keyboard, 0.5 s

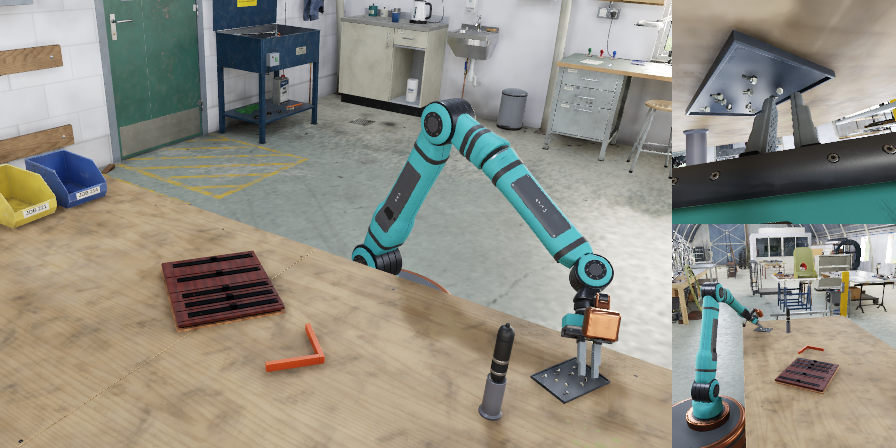R 596 832 1052, -14 70 -70, 98 1 -18, 16. Base. Camera 858, 2 43 90, 100 -5 0

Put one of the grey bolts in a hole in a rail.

> f5 z3
